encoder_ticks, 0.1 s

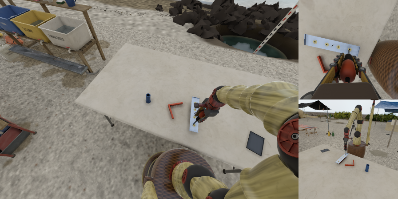R joints 13 -14 34 120 1 40 67, 387 -81 176, 2 1 -100, -99 -16 -2, 31. Torso joints 157. Base. Camera 42 202 874, 52 8 -85, 16 -99 0
2199,1887,2432,3412,2055,2498,2807,31,157,0,0,2048

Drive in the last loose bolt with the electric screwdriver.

2198,1893,2439,3411,2056,2487,2807,15,157,0,0,2048
